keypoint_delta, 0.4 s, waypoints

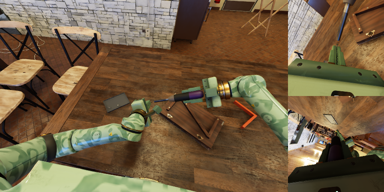R 178 406 308, -87 46 15, 15 55 -82, 33. L 20 486 326, 30 49 82, 32 76 -57, 2. Base. Camera 1394, 0 79 61, 100 0 0

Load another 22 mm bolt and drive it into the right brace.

R500498500502508490500496508 L509491497499496502502503497 B500500500
